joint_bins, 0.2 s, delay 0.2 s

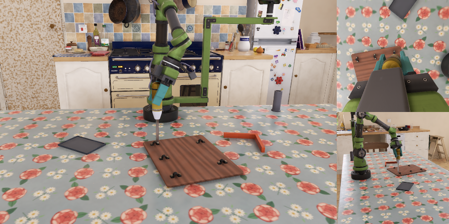R joints -23 1 -14 123 -50 66 87, 329 -42 178, 13 -42 -90, -97 -22 -4, 41. Camera 1259 -83 433, -95 9 -31, 9 100 1

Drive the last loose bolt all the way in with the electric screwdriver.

128 128 128 128 128 128 128 4
